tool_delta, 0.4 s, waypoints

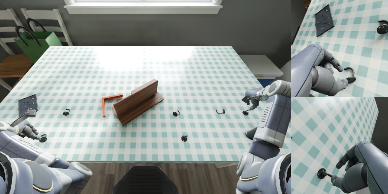R 568 549 355, 37 91 -17, 4 16 99, 8, tips 15 30 124, 16 63 125, 6 44 74, -10 40 66, -21 40 60. L -518 565 198, 10 99 -10, 69 -14 -71, 8, tips 15 -30 125, 15 -63 125, 6 -44 74, -10 -40 66, -21 -39 60. Base. Head 0 53. Camera 622, 0 80 60, 100 0 0

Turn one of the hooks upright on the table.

R500501530500498499499t500500500i500500500m500500500r500500500l500500499 L500500527500500500499t500500500i499500500m500500499r500500500l500500500 B500500500
